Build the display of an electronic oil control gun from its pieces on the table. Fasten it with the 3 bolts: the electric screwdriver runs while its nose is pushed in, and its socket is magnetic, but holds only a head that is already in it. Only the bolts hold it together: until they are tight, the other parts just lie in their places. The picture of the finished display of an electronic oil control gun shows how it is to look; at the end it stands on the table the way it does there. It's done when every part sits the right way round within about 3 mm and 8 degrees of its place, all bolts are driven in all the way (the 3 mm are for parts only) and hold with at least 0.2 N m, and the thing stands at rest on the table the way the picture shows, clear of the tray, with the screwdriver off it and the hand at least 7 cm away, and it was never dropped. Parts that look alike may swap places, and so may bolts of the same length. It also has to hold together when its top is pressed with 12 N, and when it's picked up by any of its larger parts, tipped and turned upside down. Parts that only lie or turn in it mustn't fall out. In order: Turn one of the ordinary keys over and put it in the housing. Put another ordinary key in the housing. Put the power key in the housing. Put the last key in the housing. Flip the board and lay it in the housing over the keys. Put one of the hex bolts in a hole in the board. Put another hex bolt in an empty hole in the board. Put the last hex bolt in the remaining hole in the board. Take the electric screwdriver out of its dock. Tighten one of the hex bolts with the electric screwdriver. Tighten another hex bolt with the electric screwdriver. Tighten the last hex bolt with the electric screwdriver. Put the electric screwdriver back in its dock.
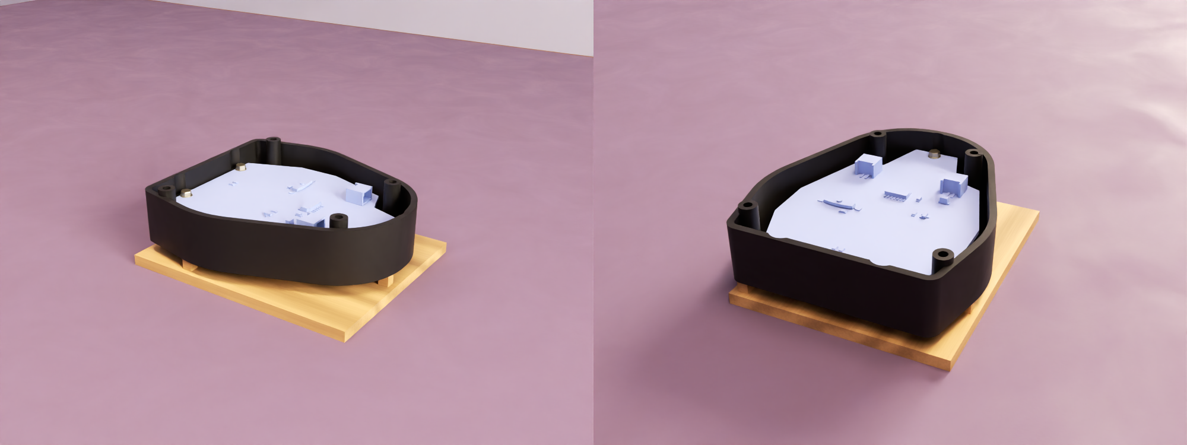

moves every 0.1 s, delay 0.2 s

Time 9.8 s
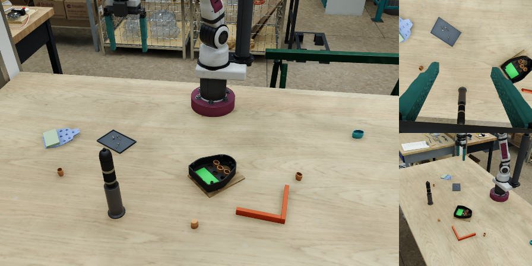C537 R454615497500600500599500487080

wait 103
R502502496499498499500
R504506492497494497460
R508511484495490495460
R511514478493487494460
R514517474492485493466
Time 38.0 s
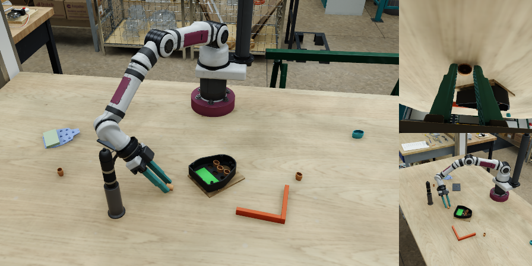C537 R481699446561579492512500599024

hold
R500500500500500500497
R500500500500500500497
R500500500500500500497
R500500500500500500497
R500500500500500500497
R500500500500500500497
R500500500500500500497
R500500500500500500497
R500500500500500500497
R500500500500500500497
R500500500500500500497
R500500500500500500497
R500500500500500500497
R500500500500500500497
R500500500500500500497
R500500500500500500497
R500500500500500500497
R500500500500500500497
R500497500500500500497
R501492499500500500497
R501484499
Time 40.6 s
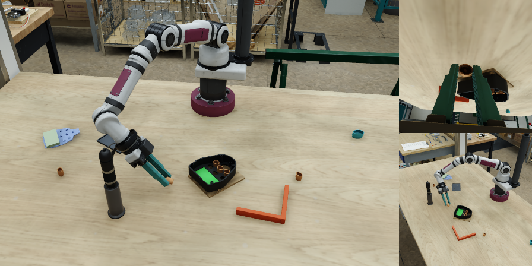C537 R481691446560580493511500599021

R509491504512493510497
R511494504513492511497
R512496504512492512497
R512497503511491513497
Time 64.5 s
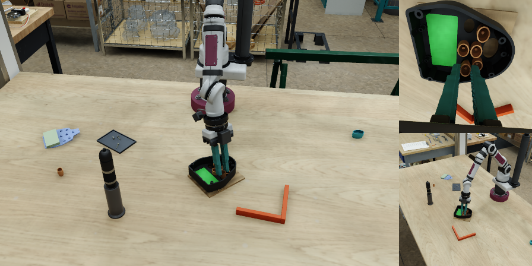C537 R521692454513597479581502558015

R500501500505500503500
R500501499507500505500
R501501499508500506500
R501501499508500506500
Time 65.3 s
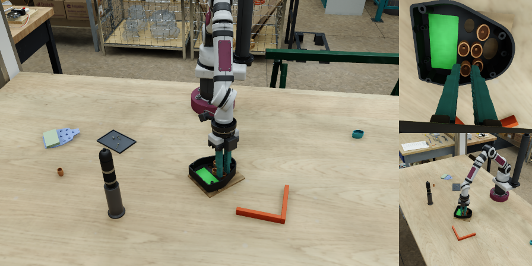C537 R521693453501600495581502559015

hold
hold
hold
hold
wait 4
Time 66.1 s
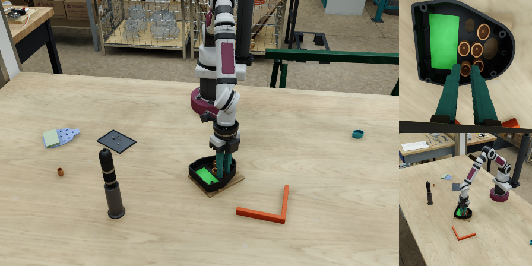C537 R521693453500600498581502559015

hold
hold
hold
R500500500500500501515
R500500500500500501505
R500500500500500500500
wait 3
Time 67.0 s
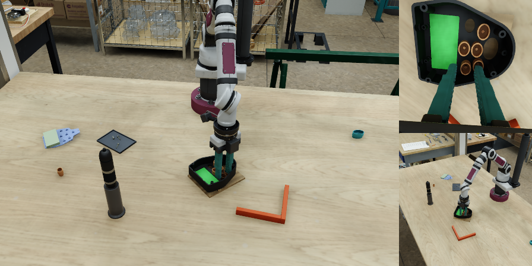C537 R521693453499600498581502559020

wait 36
R500499500
R500492500
R501484500
R511480504500497500500
R522481510500494500500
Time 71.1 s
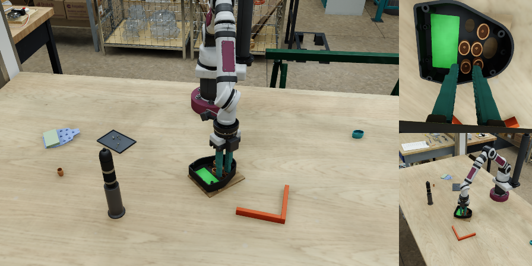C537 R521691453499600498581502559020

R535485516501490500500
R544490520501488500500
R549494522501487500500
R550496522501487499491
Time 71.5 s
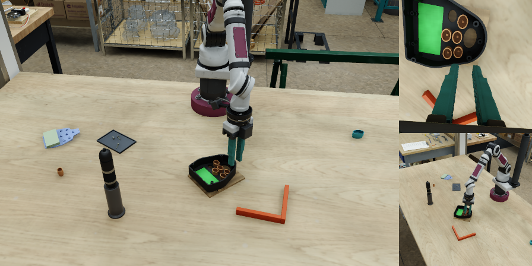C537 R532684458499600498574502567020

R550496522501486499500
R549496522501486499500
R550497522501487499500
R550499522501487499500
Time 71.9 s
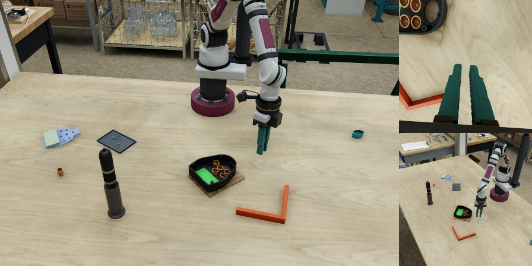C537 R553682467499600498560503580011

R550501522501487499500
R550502523501487499500
R551502522501487499500
R552502521501487499500
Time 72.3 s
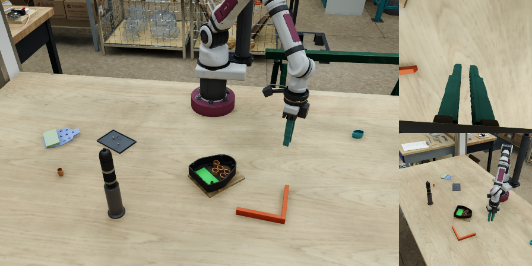C537 R573682477498600498544502590011

R552503521501487498500
R551503520501487498500
R551505520500486499500
R551506521500486499500
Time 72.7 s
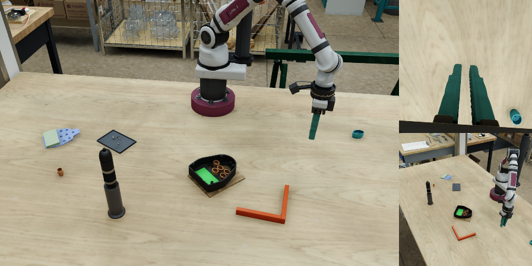C537 R595682486499600499526502596011

R550507522501487498500
R550508523501487498500
R550509522501487499500
R549509521501487499500
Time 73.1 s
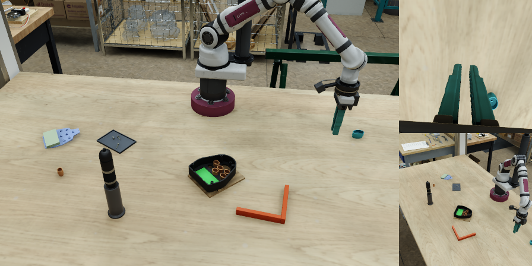C537 R615685495499600499507501600011

R547510520500488498500
R544510518500489498500
R534508514500492498500
R522505509500494499500
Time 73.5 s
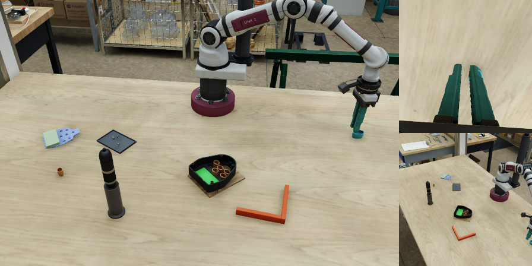C537 R635688504499600499489501599011

R512502504
R504501501
hold
hold
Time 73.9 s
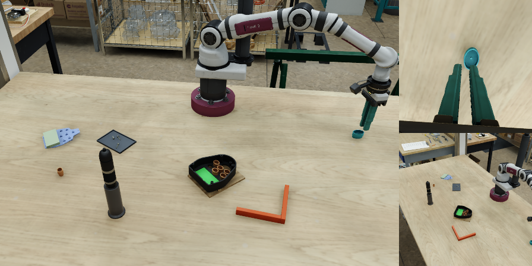C537 R643690507499600499482501598011

hold
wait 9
R498504499500502500500
R496509499500504500500
R494513498500505500500
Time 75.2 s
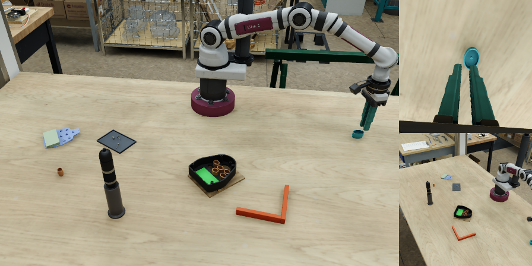C537 R643690507500600499482501598011

R494514498500505500500
R496511498
R498507499
R500503500
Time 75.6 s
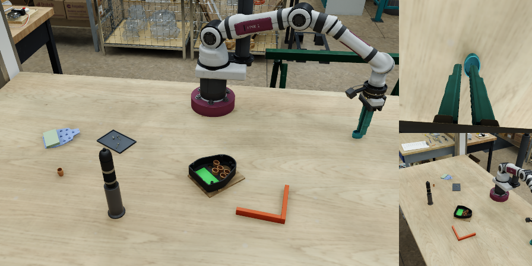C537 R641695507500600499489501599011

hold
R500500500500500500488
hold
hold
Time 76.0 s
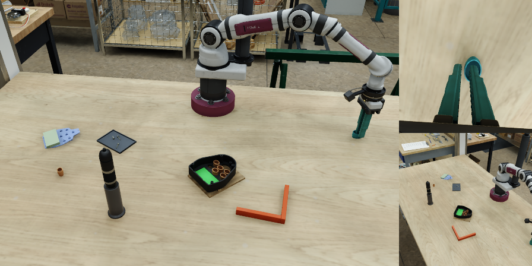C537 R641697506500600499489501599011

hold
hold
hold
hold
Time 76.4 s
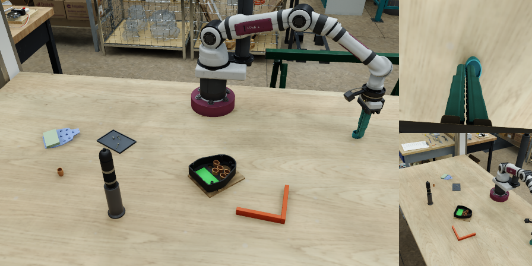C537 R640697506500600499490501599002

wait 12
R500499500
R500493500
R498485499500501500500
R488479496500503500500
R476477493500506501500
R463481488499510502500
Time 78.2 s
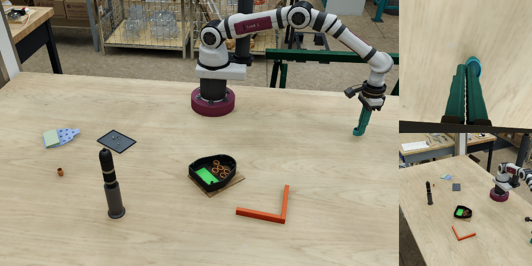C537 R640693506500600499491501600002

R452486483499513503500
R447489482499514503500
R446490483499514503500
R447492483499514504500
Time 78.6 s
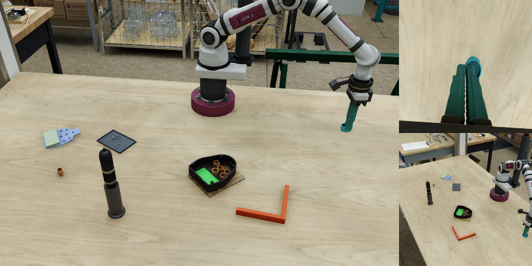C537 R623685500500600498506502600002

R446493481499514504500
R446493480499515504500
R447494480499515504500
R446496480499514504500
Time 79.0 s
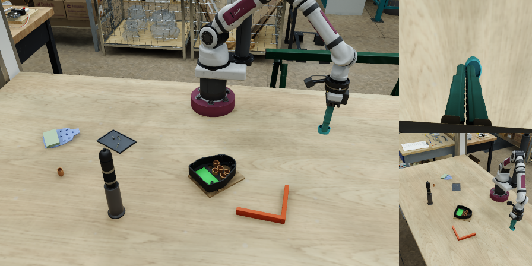C537 R601682492496600497526504597002

R446497480499514503500
R445498481499514503500
R445499480499514503500
R446500480500514503500
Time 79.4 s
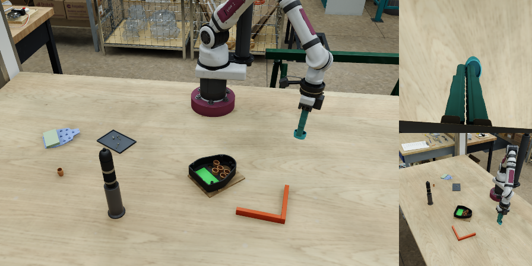C537 R579680484493600498545505589002

R447501481500514503500
R446503482500514504500
R446503481499514504500
R445504481499514503500
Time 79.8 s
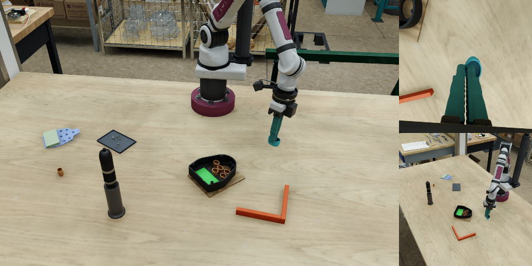C537 R557680476490600499562506578002

R446504481500514503500
R447505482500513503500
R450506483500512503500
R464510488499509502500
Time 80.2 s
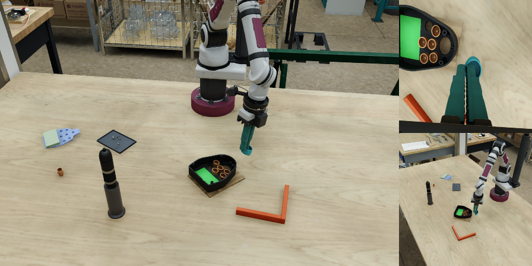C537 R535682467488599502576508564002

R481513494499505501500
R493510498
hold
R500501500500500501500
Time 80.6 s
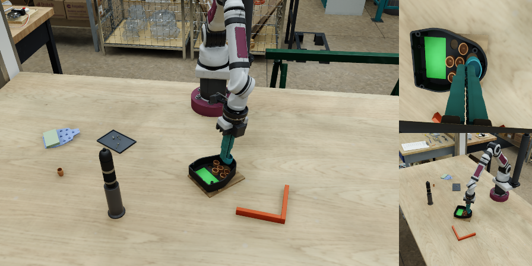C537 R522686463487599503583509555002

hold
hold
hold
hold
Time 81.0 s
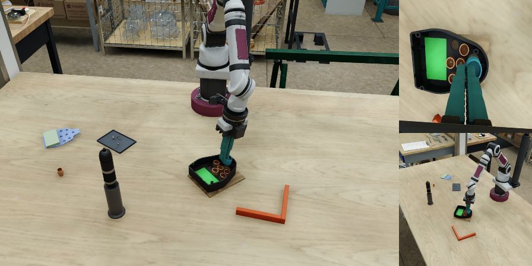C537 R522687463486599503583510555002

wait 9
R500502500
R500504500
R500505500
R500506500
R500506500
R500506500
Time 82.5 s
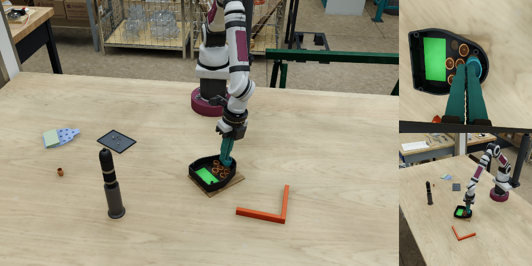C537 R522688463486599503583510556002

R500505500
R500504500
R500503500501500499500
R500503500502500497500
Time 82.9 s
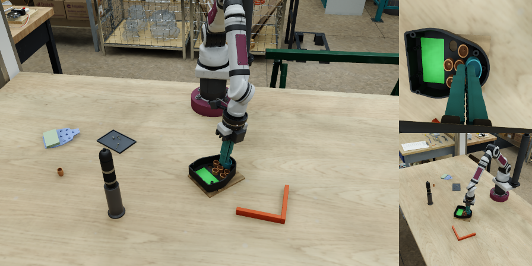C537 R522691463486599503583510556002

R499503500503500496500
R499503499503500495500
R500503499502500495500
R500502499500500496500
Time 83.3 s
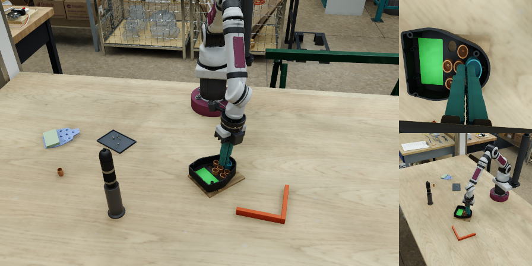C537 R522692463489599506583506556002

R499502499498500497500
R500501500497500497500
R500501500496501497500
R500501501496500497500
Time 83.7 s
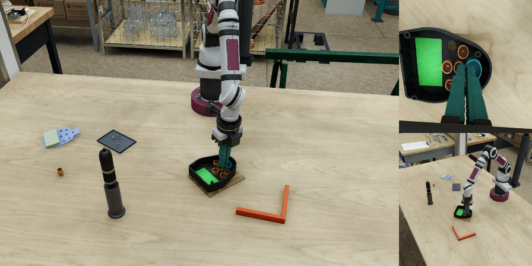C537 R522693463495600507583500556002

R499501501497500497500
R499501501498500498500
R500501500
hold
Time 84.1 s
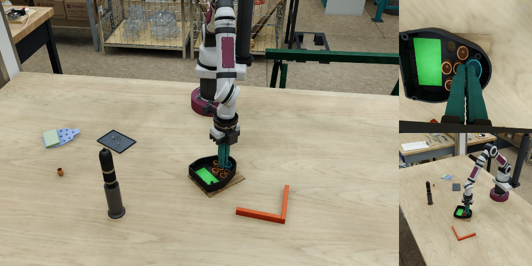C537 R522693463500600501583499556002

R500501500500500500500
hold
hold
hold
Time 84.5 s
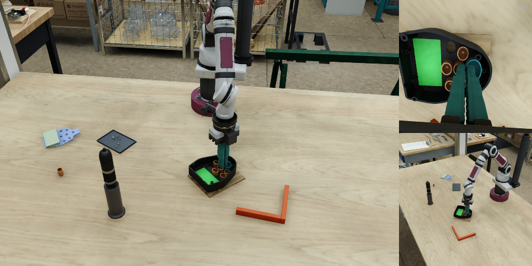C537 R522694463501600500583499556002

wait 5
R500500500500500500515
R500500500500500500507
R500499500
hold
hold
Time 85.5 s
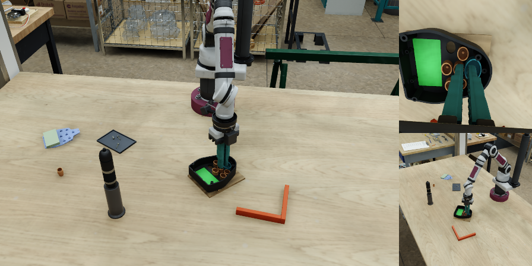C537 R522694463501600500583499556013

hold
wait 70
R500498500
R500490500
R496483500
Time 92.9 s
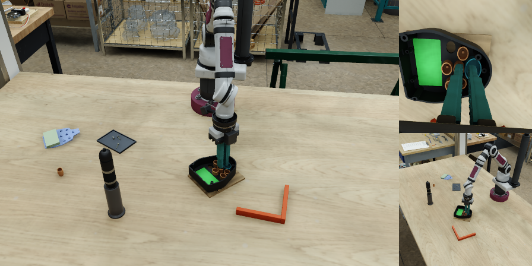C537 R522693463501600500583499556007

R484480500499501499500
R470481500499502499500
R458487499498503499500
R450492499498503499500
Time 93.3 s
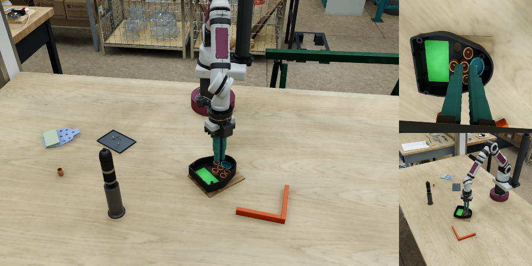C537 R517686463502600499584499555007

R446495500497503499500
R445496500497504499500
R446497499497504500500
R446497499497503500521
